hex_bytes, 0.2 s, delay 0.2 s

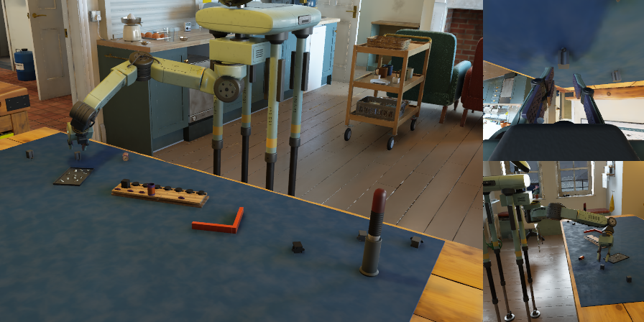R -626 644 1745, -35 70 62, -87 0 -50, 34. Base. Camera 707, 1 37 93, 100 -2 0

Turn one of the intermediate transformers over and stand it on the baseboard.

7E97F78137F2B5A800B6F800800800
